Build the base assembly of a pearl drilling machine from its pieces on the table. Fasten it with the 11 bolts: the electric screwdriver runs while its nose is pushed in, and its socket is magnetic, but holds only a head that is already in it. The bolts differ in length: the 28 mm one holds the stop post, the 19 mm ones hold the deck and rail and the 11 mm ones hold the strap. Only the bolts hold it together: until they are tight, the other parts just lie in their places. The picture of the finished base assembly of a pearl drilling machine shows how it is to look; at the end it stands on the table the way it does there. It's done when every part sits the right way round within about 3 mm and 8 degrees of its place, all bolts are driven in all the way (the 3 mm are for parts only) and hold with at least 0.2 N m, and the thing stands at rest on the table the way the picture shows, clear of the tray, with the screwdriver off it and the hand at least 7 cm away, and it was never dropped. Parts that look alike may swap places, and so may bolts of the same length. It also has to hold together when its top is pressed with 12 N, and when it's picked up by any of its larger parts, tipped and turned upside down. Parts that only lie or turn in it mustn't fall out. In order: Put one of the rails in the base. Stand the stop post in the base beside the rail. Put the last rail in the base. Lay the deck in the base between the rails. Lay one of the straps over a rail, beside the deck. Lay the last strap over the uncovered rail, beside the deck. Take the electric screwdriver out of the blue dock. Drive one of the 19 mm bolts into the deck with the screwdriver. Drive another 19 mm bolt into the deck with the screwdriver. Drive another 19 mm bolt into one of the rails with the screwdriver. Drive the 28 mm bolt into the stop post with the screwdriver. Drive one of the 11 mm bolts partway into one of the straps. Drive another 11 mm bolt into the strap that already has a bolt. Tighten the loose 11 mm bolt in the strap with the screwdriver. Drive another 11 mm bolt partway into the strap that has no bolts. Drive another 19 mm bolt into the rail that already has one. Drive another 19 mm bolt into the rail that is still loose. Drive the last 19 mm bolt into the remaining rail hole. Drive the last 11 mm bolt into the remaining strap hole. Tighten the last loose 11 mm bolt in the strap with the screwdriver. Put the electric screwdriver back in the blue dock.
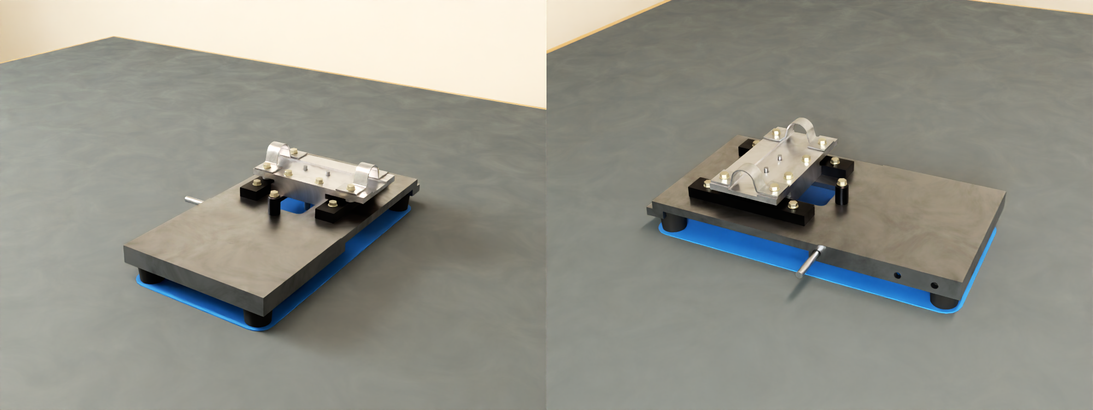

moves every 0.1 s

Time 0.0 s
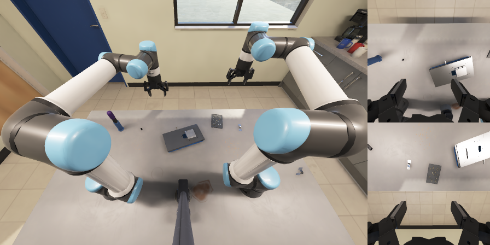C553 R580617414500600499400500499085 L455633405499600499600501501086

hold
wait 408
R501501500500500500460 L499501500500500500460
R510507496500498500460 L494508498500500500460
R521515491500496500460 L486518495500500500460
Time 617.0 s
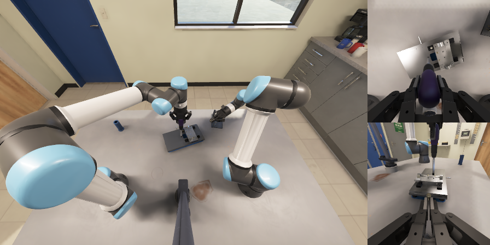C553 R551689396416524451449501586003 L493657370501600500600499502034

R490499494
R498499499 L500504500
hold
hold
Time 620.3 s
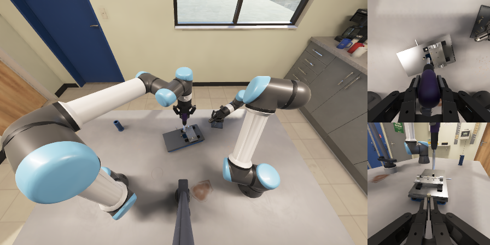C553 R550689396416524451449501586003 L501646374500600501600500502034

L547489521499500500500
L547490522
L547490522
L547489521
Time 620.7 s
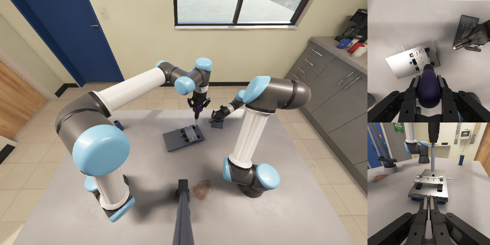C553 R550689396416524451449501586003 L522641383500600500600500502034

L546489521
L545490520
L543492519
L532497515500500500500
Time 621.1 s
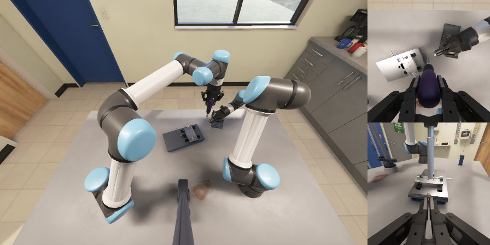C553 R550689396416524451449501586003 L542637392500600500600500502034

L521500510
L510501505
hold
hold
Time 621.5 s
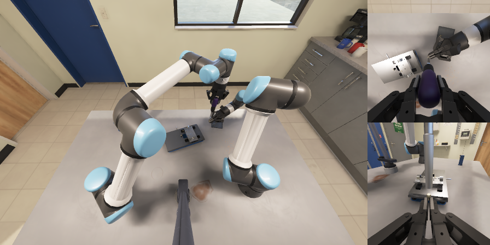C553 R550689396416524451450501586003 L548638395500600500600500502034

hold
hold
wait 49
L500499500500501500500
R500498500 L500499500500510500500
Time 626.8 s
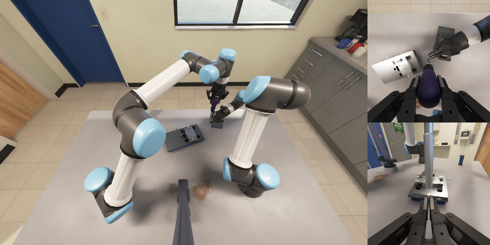C553 R550689396416524451449501586003 L548638395500600500600500499034

R499496501 L500500500500521500500
R499495502 L500501500500526500500
R500495501 L500502500500526500500
R501496500 L500501500500517500500
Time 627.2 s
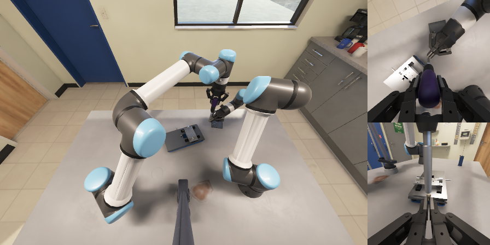C553 R550687396416524451450501586003 L547639395500600499593500463034

R500497500 L500501500500506500500
R500498500
R500498500
hold
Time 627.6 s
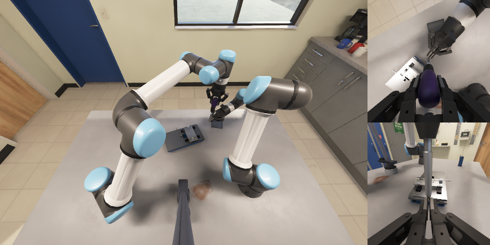C553 R550686396416524451450501586003 L548639395500600499592500461034

R500498501
hold
L500499500
R499500500 L500500500499498500500
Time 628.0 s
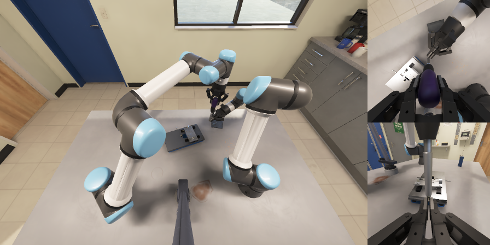C553 R550685396416524451449501586003 L548639395500600500592500461034

L500500500499496500500
L500500500500498500500
R500499499 L500500500500503499500
R501499498 L500499500500506499500
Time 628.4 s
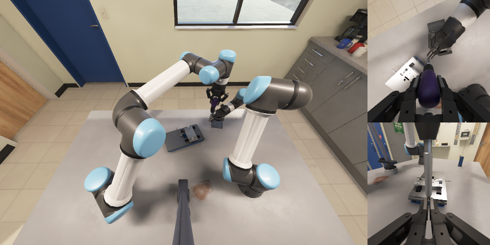C553 R550685396416524451450501586003 L547639395500600499592500461034

L501500501500507499500
R501500500 L501500501500502500500
R501500501 L500499500500496500500
R500500502 L499498500501493500500
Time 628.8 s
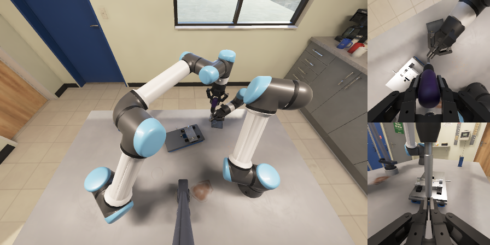C553 R550685396416524451449501586003 L548639395500600499592499461034

L499498500501492500500
R499500500500500500500 L500499500500497500500
L500498499499505500500
R500499499 L501499499500511500500
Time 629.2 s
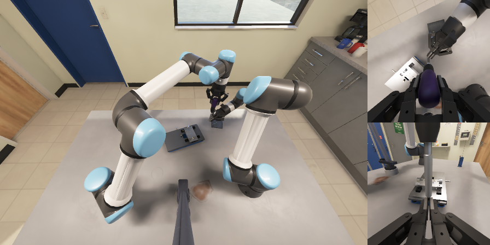C553 R550685396416524451449501586003 L547639395500600500592500460034

R500498500 L501499499500513500500
L500499500500505500500
R500499500 L499500501499492500500
L500500500499487500500
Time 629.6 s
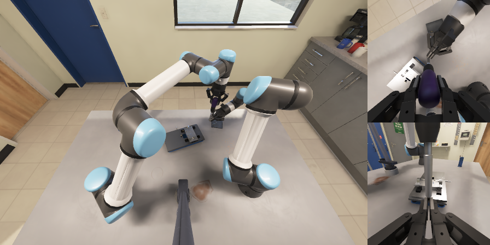C553 R550685396416524451449501586003 L548639395500600499592500460034

R500499500 L500500500500488500500
L500500500500496500500
R500500500 L500501500500506500500
L500501500500507500500
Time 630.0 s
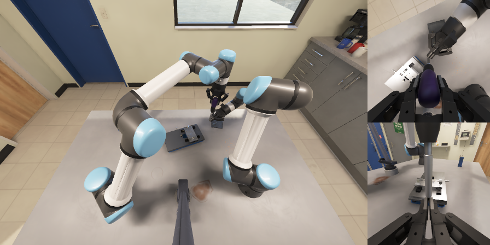C553 R550685396416524451449501586003 L548639395500600500592500461034

hold
hold
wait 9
R500500500500500500514
R500500500500500500512
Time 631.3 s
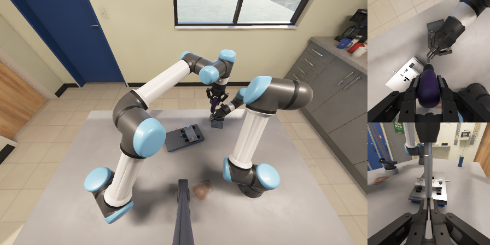C553 R550685396416524451449501586004 L548639395500600499592500460034

hold
hold
hold
hold
hold
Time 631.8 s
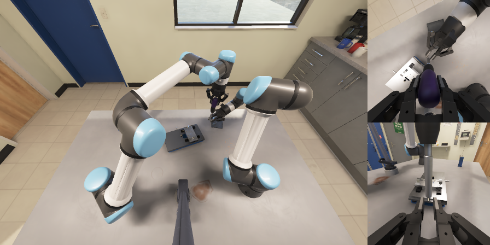C553 R550685396416524451449501586018 L548639395500600499592500460034

hold
hold
hold
hold
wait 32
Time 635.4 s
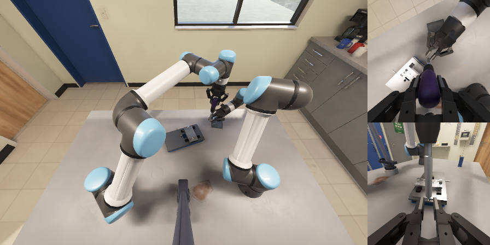C553 R550685396416524451449501586018 L548639395500600499592500460034

hold
hold
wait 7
R503500502498501494500
R508501505496502485500
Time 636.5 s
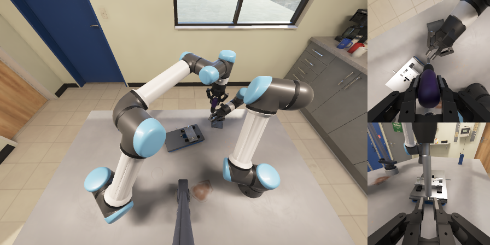C553 R551685397418528451450506587018 L548639395500600499592500460034

R512502507495503476500
R515503508494505471500
R516503510495508469500 L493500498500498500500
R516504510496509467491 L481501495500495500500
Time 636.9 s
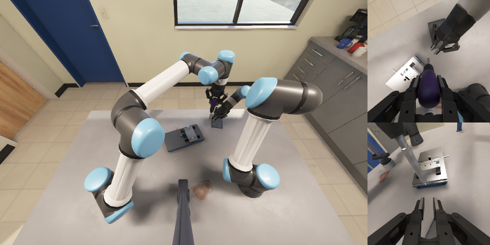C553 R557686400432557454467533589018 L545639394500600499593500463034

R515507509497511467500 L469502492500492499500
R514511508498513469500 L461504490500490499500
R512513507500514469500 L456504489500489500500
R511514507502515469500 L455504490500489500500
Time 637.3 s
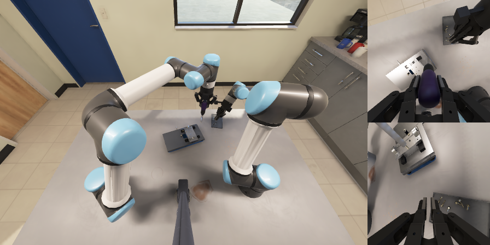C553 R563691404457582462502543590008 L528642390501600500597499477034

R511515508504517469500 L454504489500489500500
R512516507505518471500 L454504489500489501500
R511515506507518472500 L457504489500489501500
R511515506508518473500 L459504489500489500500
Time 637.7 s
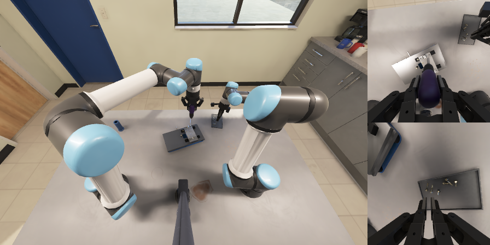C553 R568698407487596476543527586008 L508644385502600500600498494034

R509517505508514479500 L467506492500492500500
R505520503506509487500 L479508495500495501500
R502516501503505493500 L489507498500497501500
L497502499
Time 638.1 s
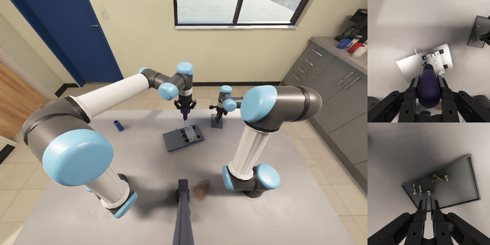C553 R570705408501599483557513581008 L500647383501600501600499501034

R500501500501500499500
hold
hold
L500499500
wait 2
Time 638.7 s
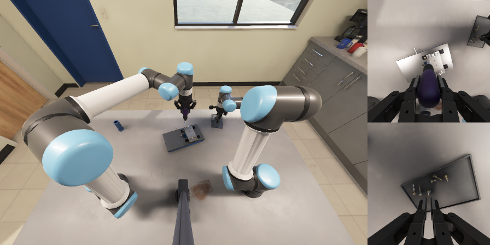C553 R570705408502599484557512582008 L500647383501600501600499501034

hold
hold
hold
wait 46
R500502500 L500501500
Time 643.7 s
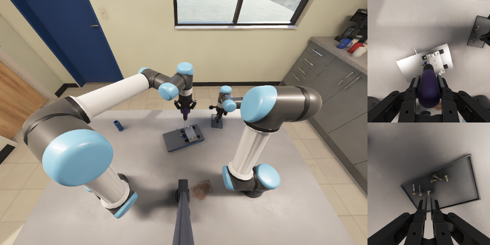C553 R570705408502599484557512582008 L500647383501600501600499501034

R500506500 L499505500
R500507500500501500500 L499508500
R500506499 L500508500
R499504500 L500505500
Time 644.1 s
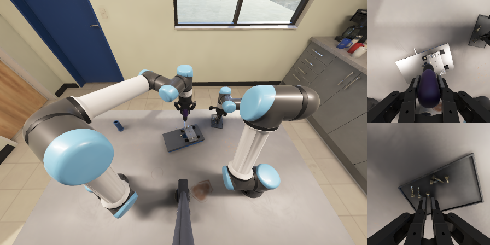C553 R570707408502599484557512581008 L500650383501600501600499501034

R499503500 L500502500
L500501500
L500501500
R500501500501500500500 L500501500
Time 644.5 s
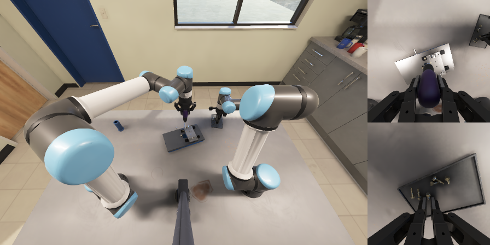C553 R570708408502599484557512581008 L500652383501600501600499501034

R499501501504500500500 L500501500
R499500501507500501500 L500501500
R498501501509499501500 L500501500
R499501501508499501500 L500501500
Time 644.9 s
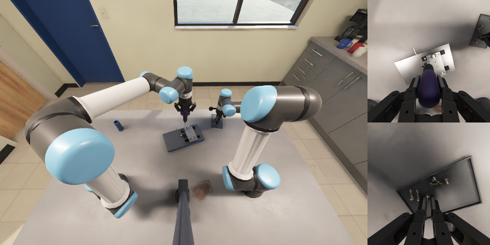C553 R570709409501600493557505582008 L500652383501600501600499501034

R499501501506500501500
R500501501504500500500 L500501500
R500501500502500500500 L500502500
R501501500
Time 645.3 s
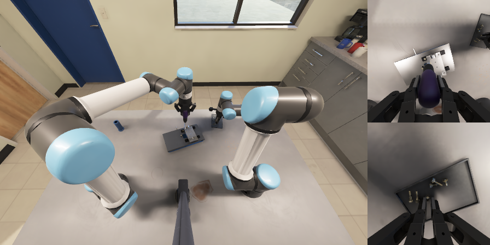C553 R570709409500600499556500583008 L500653383501600501600499501034

hold
hold
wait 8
R500500500 L500500499
L501501499
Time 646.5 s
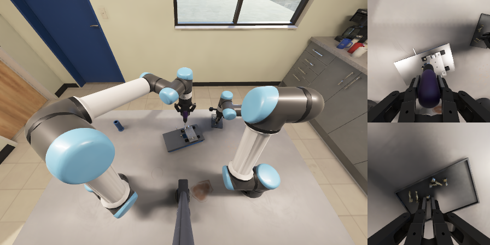C553 R570709409500600500557500583008 L500654383501600501600499501034

hold
hold
L500500501
R500500500500500500492
